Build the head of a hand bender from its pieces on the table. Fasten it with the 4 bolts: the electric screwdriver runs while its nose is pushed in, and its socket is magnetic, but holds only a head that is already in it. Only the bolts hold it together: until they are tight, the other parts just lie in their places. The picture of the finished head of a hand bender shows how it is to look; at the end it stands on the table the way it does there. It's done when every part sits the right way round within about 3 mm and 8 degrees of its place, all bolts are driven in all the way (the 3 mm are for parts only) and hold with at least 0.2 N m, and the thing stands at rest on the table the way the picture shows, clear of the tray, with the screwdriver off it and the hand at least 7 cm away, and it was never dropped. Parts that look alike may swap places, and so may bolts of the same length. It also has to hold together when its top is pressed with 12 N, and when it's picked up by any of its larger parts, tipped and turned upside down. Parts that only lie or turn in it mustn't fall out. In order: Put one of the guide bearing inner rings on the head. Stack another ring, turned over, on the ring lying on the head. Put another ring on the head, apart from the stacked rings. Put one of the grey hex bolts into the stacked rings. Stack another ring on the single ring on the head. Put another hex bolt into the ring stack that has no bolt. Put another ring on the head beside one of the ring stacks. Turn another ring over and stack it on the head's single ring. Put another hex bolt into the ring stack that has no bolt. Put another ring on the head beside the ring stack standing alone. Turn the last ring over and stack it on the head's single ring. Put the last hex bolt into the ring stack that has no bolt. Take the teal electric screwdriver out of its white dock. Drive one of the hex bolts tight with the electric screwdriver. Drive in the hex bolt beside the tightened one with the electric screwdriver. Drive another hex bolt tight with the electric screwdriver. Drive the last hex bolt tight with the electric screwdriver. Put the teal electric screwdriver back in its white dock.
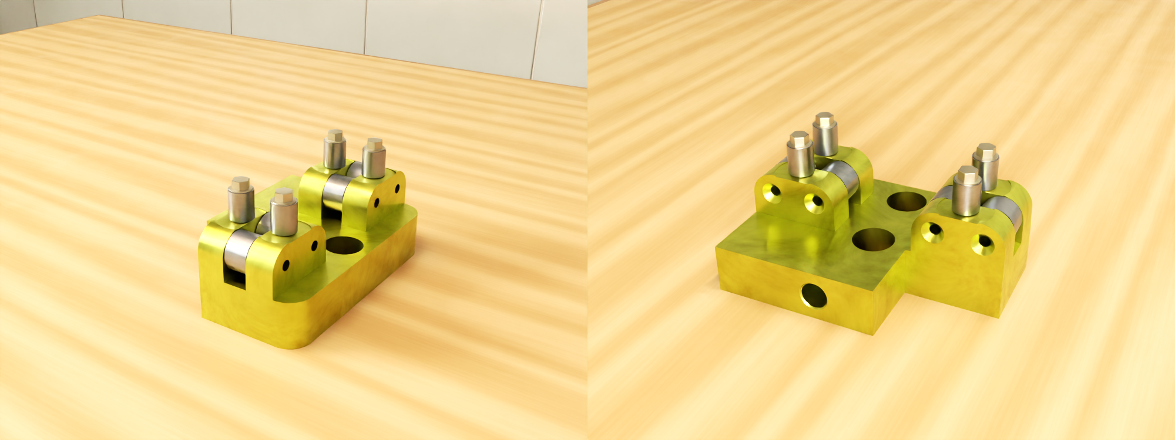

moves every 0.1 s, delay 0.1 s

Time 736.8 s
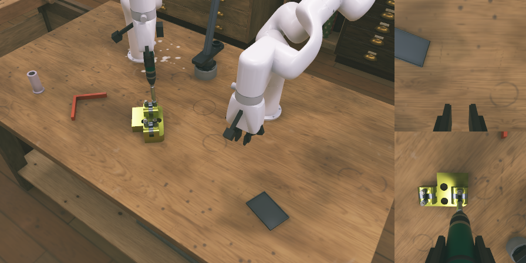C546 R463675497500600501488499599035e437601599 L538698428500600500417500556021e609611505

R499510503
R500510502
R500509502
hold
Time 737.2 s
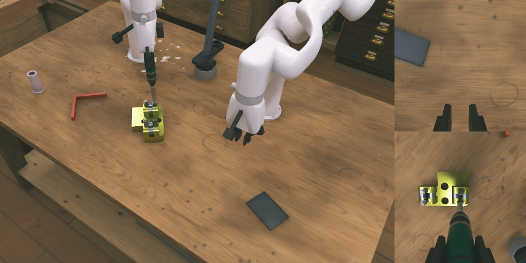C546 R464677497501600500488500599035e436601599 L538698428500600500417500556021e609611505

hold
hold
hold
hold
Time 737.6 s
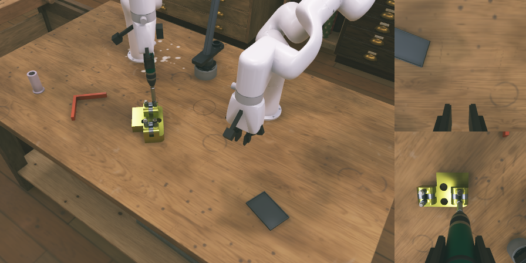C546 R463677497501600501488499599035e436601599 L538698428500600500417500556021e609611505

hold
hold
hold
hold
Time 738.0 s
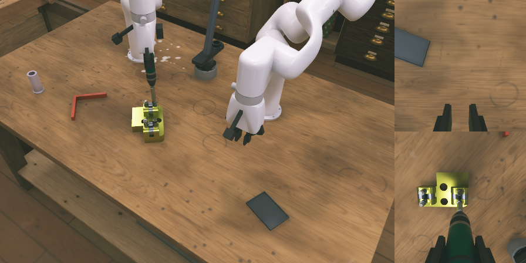C546 R463678497501600501488499599035e436601599 L538698428500600500417500556021e609611505

hold
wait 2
R500505502
R500506502
R500507502
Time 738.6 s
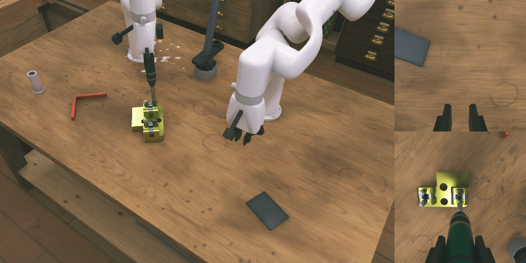C546 R463678497500600501488499599035e436601599 L538698428500600500417500556021e609611505

hold
R499507502
R499507502
R499507502
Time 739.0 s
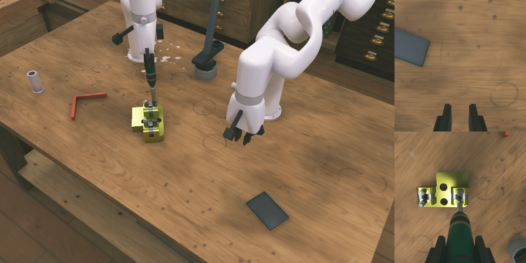C546 R463678497500600500488500599035e436601599 L538698428500600500417500556021e609611505

R500507501
R500508501
hold
R499507502
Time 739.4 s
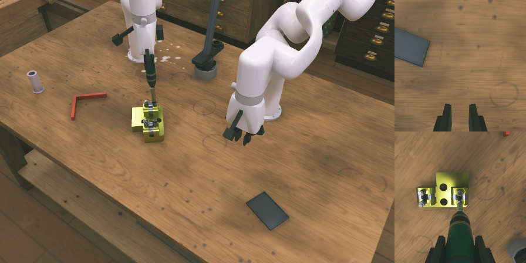C546 R463679497500600501488499599035e437601599 L538698428500600500417500556021e609611505

hold
R499507502
hold
R500508502
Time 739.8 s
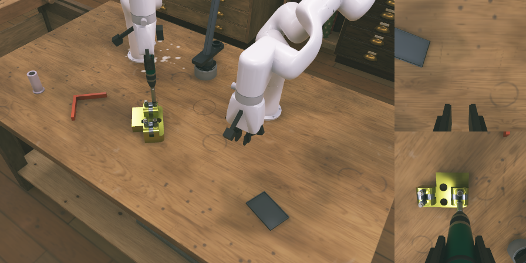C546 R463679497500600501488499599035e437601599 L538698428500600500417500556021e609611505

hold
hold
R499507502
R499508502
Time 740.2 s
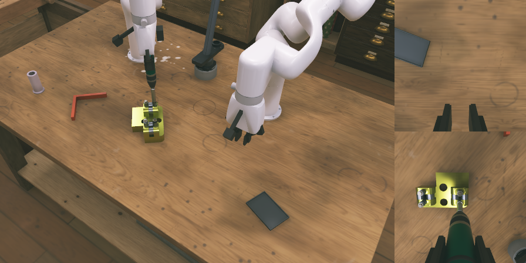C546 R463679497500600501488499599035e437601599 L538698428500600500417500556021e609611505

hold
hold
hold
hold
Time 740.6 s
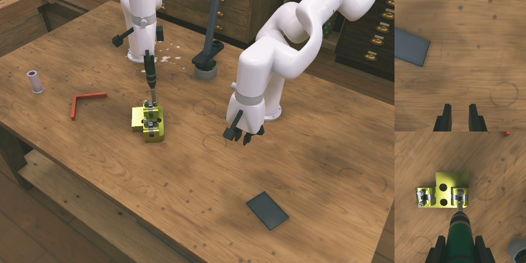C546 R463680497500600501488499599035e437601599 L538698428500600500417500556021e609611505

R500508502
hold
R499507502
R498508502
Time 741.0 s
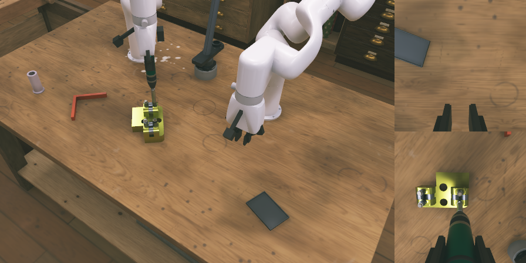C546 R463680497500600501487499599035e437601599 L538698428500600500417500556021e609611505

R498507502
hold
hold
hold
